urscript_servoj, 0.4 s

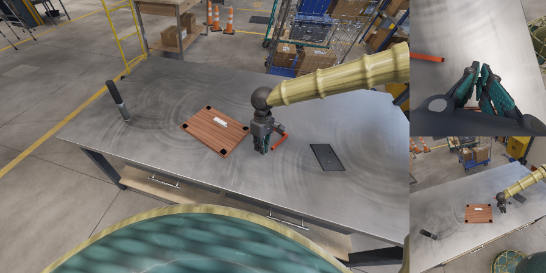R joints 120 30 44 118 111 69 24, 586 -145 79, -20 -20 -96, -71 70 0, 6. Torso joints 581. Camera 126 14 664, 63 12 -77, 19 -98 0
servoj([2.1017, 0.5278, 0.7744, 2.0594, 1.9293, 1.2002, 0.4119])
rq_move(242)
set_torso([0.581])

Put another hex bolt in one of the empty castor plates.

servoj([2.0925, 0.4673, 0.8356, 2.1694, 1.7718, 0.9676, 0.7465])
rq_move(255)
